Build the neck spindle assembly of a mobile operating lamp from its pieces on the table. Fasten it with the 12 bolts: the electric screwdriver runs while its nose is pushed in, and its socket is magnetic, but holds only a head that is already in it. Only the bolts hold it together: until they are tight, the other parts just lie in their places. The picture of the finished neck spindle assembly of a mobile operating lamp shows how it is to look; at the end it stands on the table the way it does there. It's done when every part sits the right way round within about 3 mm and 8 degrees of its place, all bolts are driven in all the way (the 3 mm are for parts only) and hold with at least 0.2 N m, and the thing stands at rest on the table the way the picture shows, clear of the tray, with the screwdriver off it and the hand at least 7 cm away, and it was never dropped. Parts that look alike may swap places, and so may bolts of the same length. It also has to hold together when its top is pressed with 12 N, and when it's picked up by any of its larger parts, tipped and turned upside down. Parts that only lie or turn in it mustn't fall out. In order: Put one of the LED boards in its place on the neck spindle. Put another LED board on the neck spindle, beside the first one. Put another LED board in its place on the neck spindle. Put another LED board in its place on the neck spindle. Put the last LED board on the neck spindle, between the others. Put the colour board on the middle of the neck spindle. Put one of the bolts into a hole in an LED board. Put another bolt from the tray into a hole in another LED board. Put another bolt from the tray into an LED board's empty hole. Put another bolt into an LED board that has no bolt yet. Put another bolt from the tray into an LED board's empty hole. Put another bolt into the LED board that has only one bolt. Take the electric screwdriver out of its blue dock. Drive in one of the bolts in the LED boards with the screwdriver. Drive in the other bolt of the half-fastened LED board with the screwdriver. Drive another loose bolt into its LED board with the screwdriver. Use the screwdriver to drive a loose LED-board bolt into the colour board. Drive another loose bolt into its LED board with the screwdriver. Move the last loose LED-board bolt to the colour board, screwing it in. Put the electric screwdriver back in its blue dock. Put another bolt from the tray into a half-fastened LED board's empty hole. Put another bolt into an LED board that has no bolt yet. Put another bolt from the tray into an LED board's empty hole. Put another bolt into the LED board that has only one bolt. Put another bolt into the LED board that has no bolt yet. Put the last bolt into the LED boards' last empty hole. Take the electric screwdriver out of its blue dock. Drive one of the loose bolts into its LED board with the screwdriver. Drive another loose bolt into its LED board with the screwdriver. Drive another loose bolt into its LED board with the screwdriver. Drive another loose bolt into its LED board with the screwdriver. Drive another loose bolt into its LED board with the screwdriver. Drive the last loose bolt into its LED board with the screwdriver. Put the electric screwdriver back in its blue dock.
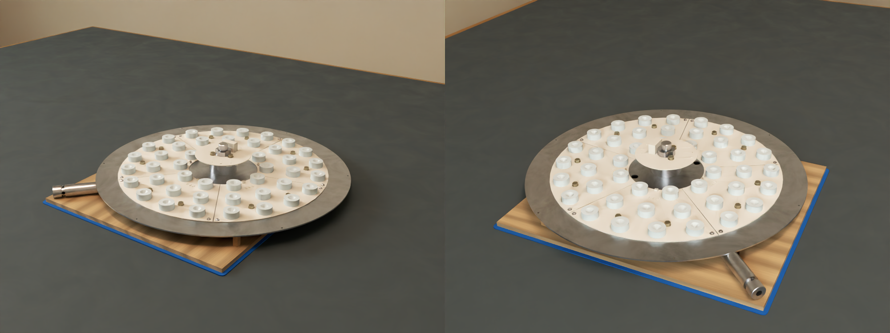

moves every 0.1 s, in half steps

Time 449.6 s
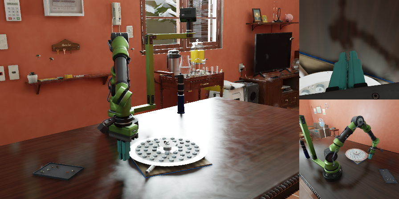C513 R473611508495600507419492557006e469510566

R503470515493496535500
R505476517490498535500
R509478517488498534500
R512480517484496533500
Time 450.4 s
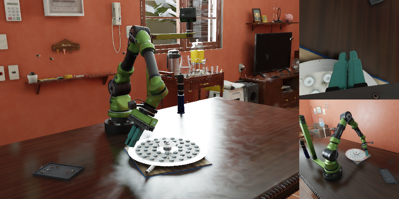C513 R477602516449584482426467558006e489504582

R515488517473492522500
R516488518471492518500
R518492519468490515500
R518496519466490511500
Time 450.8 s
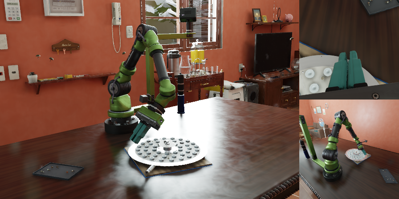C513 R481600520441570460425472560006e496503591

R516498518467488507500
R515500517466488504500
R514504514466488501500
R516508512467488500500
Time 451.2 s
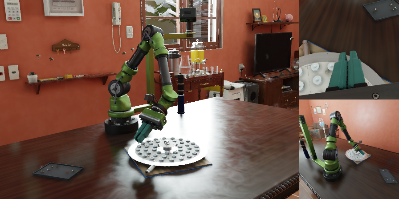C513 R484600523444558441421483559006e503504600

R514510511468488498500
R513516510470488497500
R512520507475488496500
R511524506482492496500
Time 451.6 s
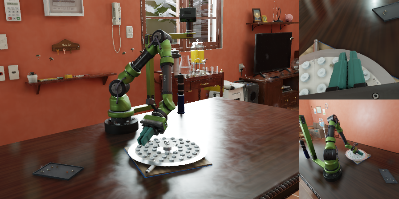C513 R488604525452543424415498553006e513510605

R506522505490496497500
R502514504496498499500
hold
hold
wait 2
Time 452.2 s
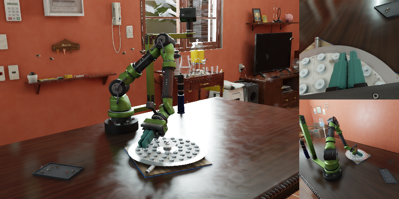C513 R488607526453541422414500552006e517514606

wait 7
R500502500
R502504501
R503506502
R500508503
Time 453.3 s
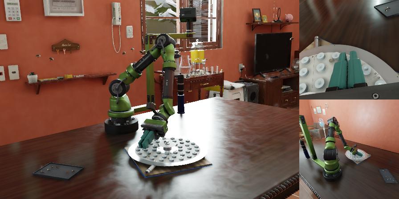C513 R488607526453541422414500552006e517514605

R499508502
R499506502
R500506500
R500504500
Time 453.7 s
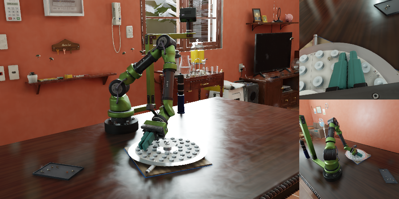C513 R488609526453541422414500552006e518516605

R500502500
R498504499
hold
hold
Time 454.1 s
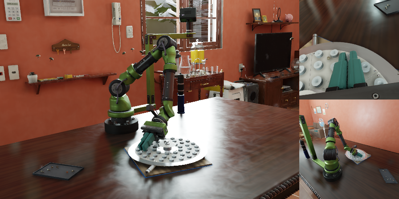C513 R488610526453541422414500552006e519516605

hold
hold
hold
hold
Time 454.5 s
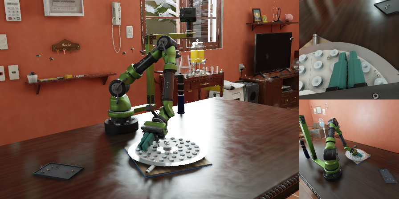C513 R488610526453541422414500552006e519516605

hold
hold
hold
hold
